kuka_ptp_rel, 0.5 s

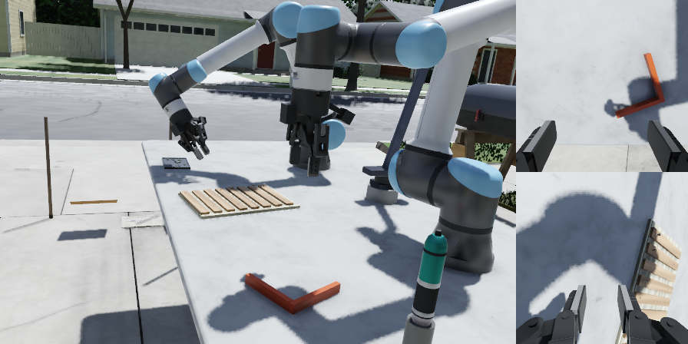R joints -10 25 97 87 70 -51, 552 -284 96, -48 42 -77, -40 67 62, 32. L joints -16 -11 117 106 90 -15, 480 399 231, 0 0 -100, -1 100 0, 85. Camera 846 1185 443, -31 -91 -26, -95 31 7

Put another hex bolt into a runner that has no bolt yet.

R: PTP_REL {A1 -3.39, A2 -2.42, A3 1.82, A4 11.12, A5 11.43, A6 -36.31}
L: GRIP(85.4)
